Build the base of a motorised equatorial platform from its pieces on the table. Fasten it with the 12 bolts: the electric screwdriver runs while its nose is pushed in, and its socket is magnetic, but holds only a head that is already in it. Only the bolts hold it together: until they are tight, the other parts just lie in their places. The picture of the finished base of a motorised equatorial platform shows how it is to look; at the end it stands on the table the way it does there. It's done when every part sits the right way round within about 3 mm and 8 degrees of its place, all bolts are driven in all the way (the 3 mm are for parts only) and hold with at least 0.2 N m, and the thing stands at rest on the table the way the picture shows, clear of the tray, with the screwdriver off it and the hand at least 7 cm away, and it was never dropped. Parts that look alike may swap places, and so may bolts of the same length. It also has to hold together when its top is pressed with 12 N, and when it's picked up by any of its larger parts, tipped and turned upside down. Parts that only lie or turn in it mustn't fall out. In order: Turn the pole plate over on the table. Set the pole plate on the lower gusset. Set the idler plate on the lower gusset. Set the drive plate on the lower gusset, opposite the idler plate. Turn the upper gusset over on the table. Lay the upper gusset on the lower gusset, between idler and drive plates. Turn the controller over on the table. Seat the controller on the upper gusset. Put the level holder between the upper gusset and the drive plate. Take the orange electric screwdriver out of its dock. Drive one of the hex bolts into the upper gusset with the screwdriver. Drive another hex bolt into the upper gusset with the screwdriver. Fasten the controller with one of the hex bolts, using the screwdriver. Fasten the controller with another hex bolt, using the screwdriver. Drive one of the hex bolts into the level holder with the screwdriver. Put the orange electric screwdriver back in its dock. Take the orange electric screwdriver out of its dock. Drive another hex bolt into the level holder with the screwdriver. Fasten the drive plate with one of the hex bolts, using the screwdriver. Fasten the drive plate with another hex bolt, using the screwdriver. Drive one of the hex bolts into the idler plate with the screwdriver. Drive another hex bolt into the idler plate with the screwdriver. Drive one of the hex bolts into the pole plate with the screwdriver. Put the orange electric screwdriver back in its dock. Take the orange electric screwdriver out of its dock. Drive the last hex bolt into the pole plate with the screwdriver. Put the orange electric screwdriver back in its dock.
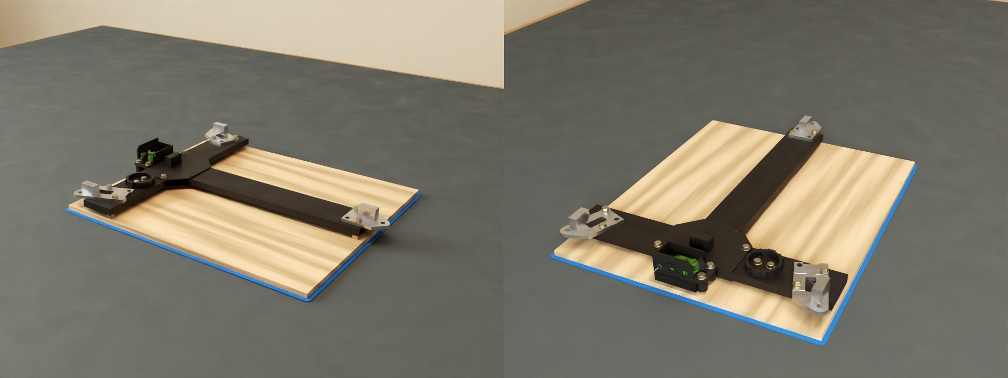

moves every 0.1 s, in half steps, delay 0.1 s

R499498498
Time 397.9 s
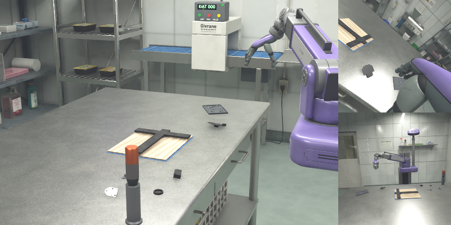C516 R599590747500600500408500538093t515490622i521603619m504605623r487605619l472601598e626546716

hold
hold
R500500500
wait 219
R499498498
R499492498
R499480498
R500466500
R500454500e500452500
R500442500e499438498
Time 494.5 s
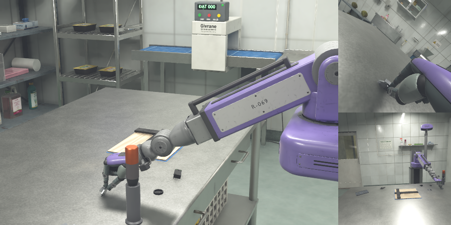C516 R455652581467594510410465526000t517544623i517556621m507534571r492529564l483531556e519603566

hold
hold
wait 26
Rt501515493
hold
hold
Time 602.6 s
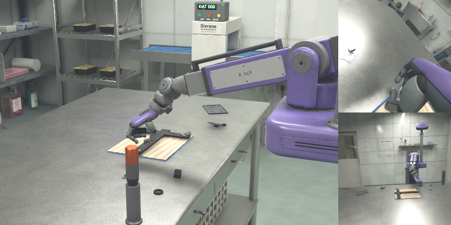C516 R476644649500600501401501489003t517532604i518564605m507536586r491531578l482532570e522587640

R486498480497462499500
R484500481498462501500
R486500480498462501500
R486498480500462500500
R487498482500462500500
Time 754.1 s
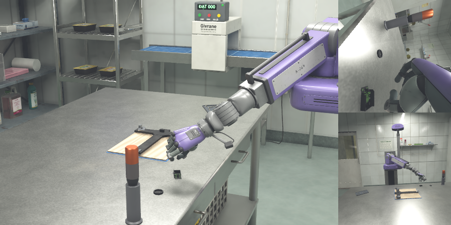C516 R505643609448579533433486427008t517529603i519567604m507536586r491531577l482532569e567595626

R496496502494472492500
R497496504495474494500
R497498504497476495500
R496500502498474492500
R496500500498468490500
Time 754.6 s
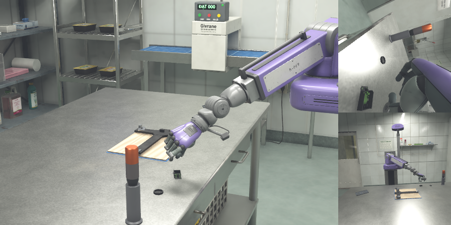C516 R504643609448583518451488413013t517526604i517570605m507536587r491531578l482532570e562593635

R496498500496462491500
R495496498495462489500
R493496499497462488500
R494498501499462489500
R496498502501462488500
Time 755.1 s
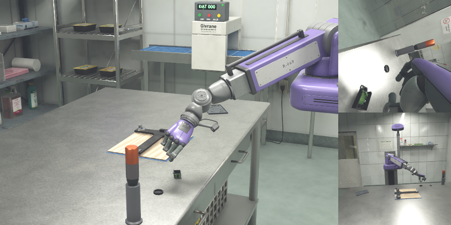C516 R502643608453588499481489402013t517526604i517570605m507536587r491531578l482532570e551592643

R496498502501462488500
R494500501501464488500
R494500501503464488500
R494500501504462489500
R494500501504464489500
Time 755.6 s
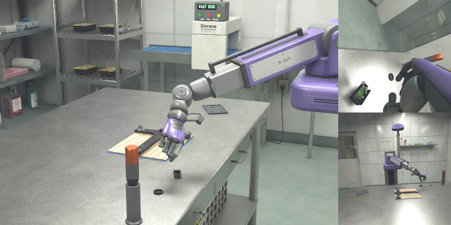C516 R501643607464592486515491402013t517526604i517570605m507536587r491531578l482532570e536591647

R493500499506464488500
R495500498506464490500
R495500498506464490500
R495500498506462490500
R494500496507464492500
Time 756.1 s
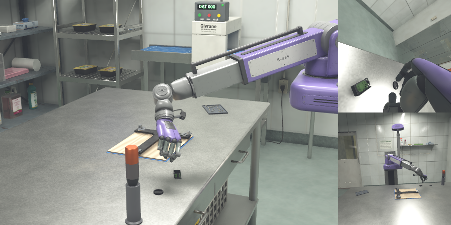C516 R500644606478596480546492411013t517526604i517570605m507536587r491531578l482532570e520590645

R494498496508464494500
R495498498510464493500
R495500498510464493500
R495500498510464493500
R494500496508464494500
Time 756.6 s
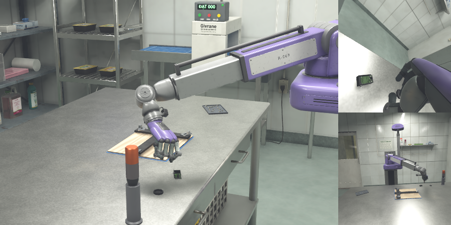C516 R498644606490598483573495431013t517526604i517570605m507536587r491531578l482532570e505589638

R496498495509464496500
R496498495512464497500
R496500497512464497500
R496500497510464498500
R496500497510464498500
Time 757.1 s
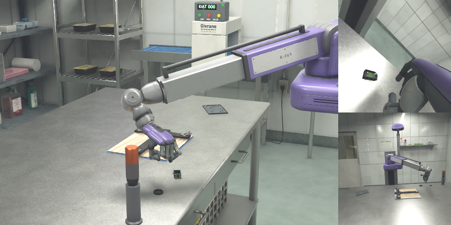C516 R497644605499599490591497459013t517526604i517570605m507536587r491531578l482532570e495589626

R496500495511464499500
R496500495512466501500
R496500497509468500500
R496504497507476501500
R494512496504486500500
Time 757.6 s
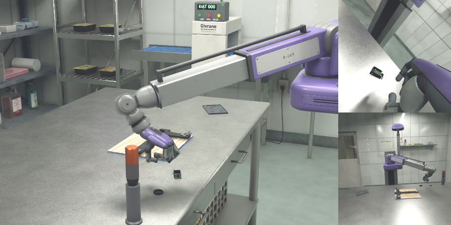C516 R495645604501600498599499490013t517526604i517570605m507536587r491531578l482532570e490590614

R496512495503494501500
hold
hold
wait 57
R504498503
R510502513501498502500
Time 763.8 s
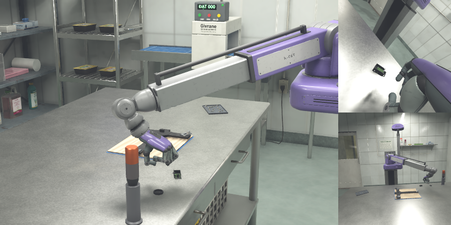C516 R494647603501600500600499494013t517526604i517570605m507536587r491531578l482532570e489591610

R522508523500494504500
R535514536500490509500
R547520548502488513500
R551526551502488513500
R546528545502488513500
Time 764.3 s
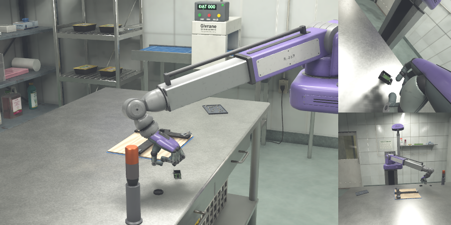C516 R501651611495600500600505500013t517526604i517570605m507536587r491531578l482532570e499593616

R531532527502492508500
R513530509502496504500
R501522502
R499512503
R501504502
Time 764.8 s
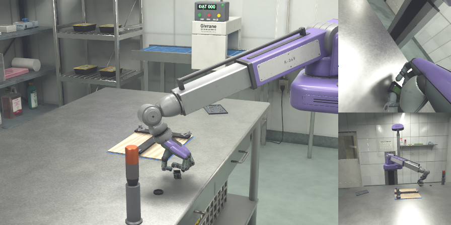C516 R507659617488599501599512506013t517526604i517570605m507536587r491531578l482532570e508598620

hold
hold
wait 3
Rt500504500i500497501
Rt501505500i501496500
R503496501i501495500
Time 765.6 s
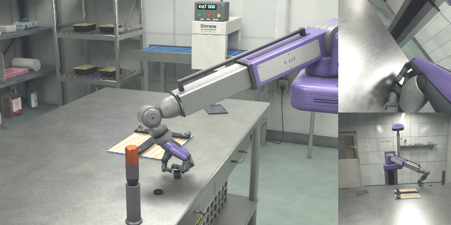C516 R507659617489599501599511506010t517527604i517569605m507536587r491531578l482532570e508599620

Ri500495499
Rt500499500i499500500
Rt500500499i500498499m500499499r500500498l500500499
Rt500501498i501497498m500498496r500499496l501499497
Rt500503498i501495498r500499496l502499496
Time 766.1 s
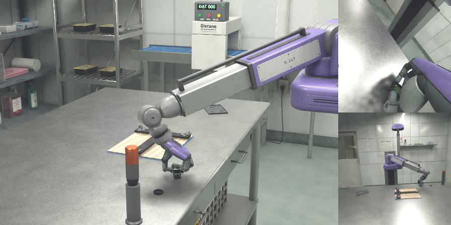C516 R507659617489599501599511506007t518529604i518565605m507536586r491531577l482532570e509599620

Rt500504499m500498496r500499496l502499496
Rm500498496r500499496l501499496
Rm500498496r500499496l501499497
Rm500499496r500499496l501500497
Rm500499496r500499496
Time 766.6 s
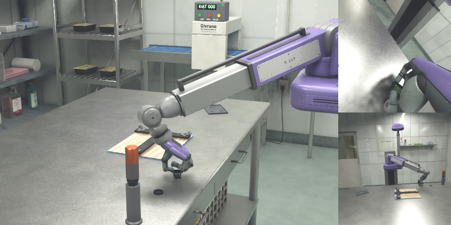C516 R507659617489599501599511506003t518530604i518564605m507533580r492530572l483530563e508599620

Rt500502499r500499496l500501498
Rm500500497
Rr500500497
Rm500501498
hold
Rr500501498
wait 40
R501496502
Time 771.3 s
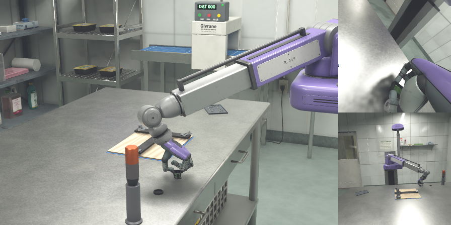C516 R507659617489599501599511506003t518530604i518565605m507533574r492530567l483531560e508599620

R501486502
R502474504
R502468513500508500500
R499468525500518500500
R496472544500528500500
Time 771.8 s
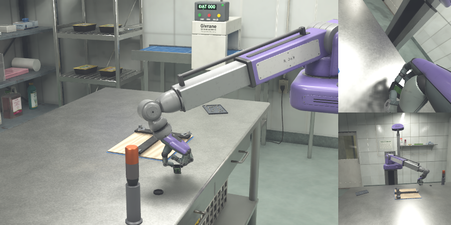C516 R507654618489599501599511502003t518530604i518565605m507533574r492530567l483531560e509595621

R497476559498536501500
R499482567498538501500
R499486572500538500500
R497492572500538500500
R496494571500538500500
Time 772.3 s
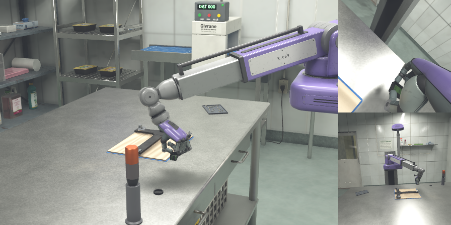C516 R506649635489599504595512470003t518530604i518565605m507533574r492530567l483531560e508590641

R496494571500540500500
R495494569500538500500
R496496571500538500500
R495496569500538500500
R498494570500540500500
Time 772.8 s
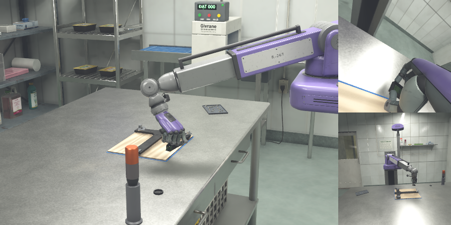C516 R505648654492599508578511438003t518530604i518565605m507533574r492530567l483531560e509589663

R498496570501540502500
R496496571501538502500
R494496571500538500500
R494494571500538500500
R494494571500538500500
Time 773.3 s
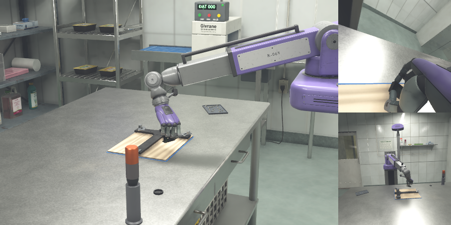C516 R503647672495599510550511414003t518530604i518565605m507533574r492530567l483531560e513588685

R496494571501538502500
R498494570499538503500
R499494572500538500500
R499492572500538500500
R497492572500538500500
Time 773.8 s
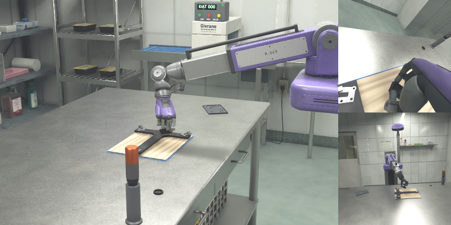C516 R502646691499599511516511402003t518530604i518565605m507533574r492530567l483531560e517588705

R497494572501540502500
R498496570501540502500
R499498567500538500500
R499502567500538500500
R498508565501536502500
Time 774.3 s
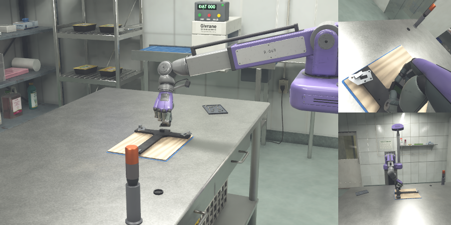C516 R501646710503599510480510403003t518530604i518565605m507533574r492530567l483531560e523587722

R499516554501530502500
R499522540500522500500
R500526522500512500500
R500526509
R500516500
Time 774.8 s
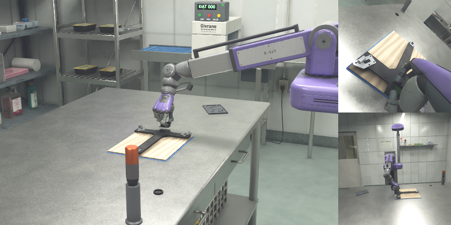C516 R500651721505600509460510409003t518530604i518565605m507533574r492530567l483531560e527591733

R502504499
hold
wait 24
Rt500503498
hold
hold
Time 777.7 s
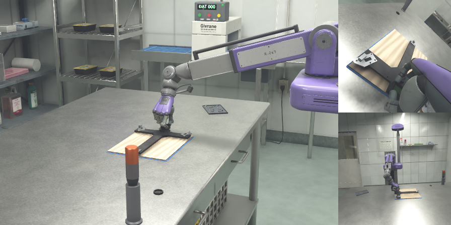C516 R500653721504599509460510409003t518530604i518565605m507533574r492530567l483531560e527593732

Rt500502499
hold
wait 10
R502500499501500502500
R504502498502500504500
R504502498500500504500
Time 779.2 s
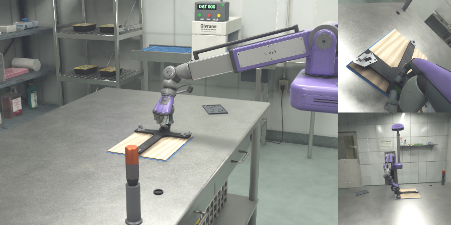C516 R500653721504599510460510409003t518531604i518565605m507533574r492530567l483531560e527593732

R502500499
R500500500
R500502500
R500502500
hold
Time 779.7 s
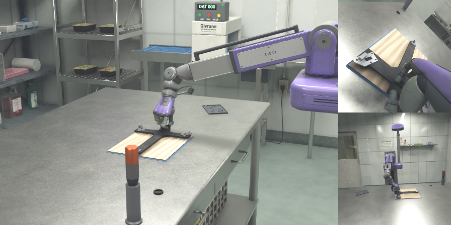C516 R500654720502600509460509409003t518531604i518565605m507533574r492530567l483531560e528594732

R500500500
R499500498
R502500499t500503499i500496498
hold
R504500500
